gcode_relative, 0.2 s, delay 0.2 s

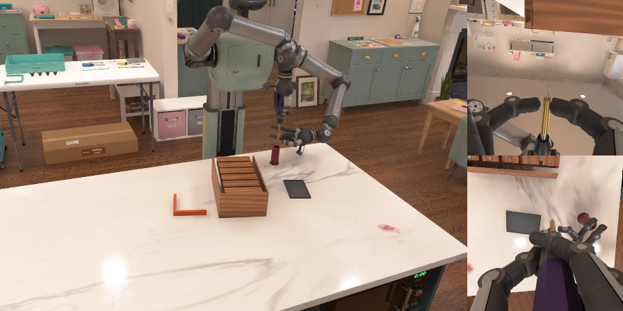R 431 48 1096, 5 0 -100, -99 10 -5, 23, tips 0 -10 144, 23 -8 142, 0 31 146, -23 -9 141. L 417 69 950, 0 -100 2, 100 0 0, 9, tips 0 14 129, 23 -100 131, 0 -13 130, -23 -102 129. Base. Camera 1864 -816 1729, -81 36 -46, 38 92 5

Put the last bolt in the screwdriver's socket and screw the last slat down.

T1 G91 G1 X30.0 Y-24.7 Z-5.6 A0.0 B0.0 C0.0 S8.3
T2 G91 G1 X-0.5 Y4.3 Z12.1 A14.8 B0.3 C0.2 S40.6
T2 M100 (thumb) 0.0 6.6 0.1
T2 M100 (middle) 0.0 -7.3 0.4
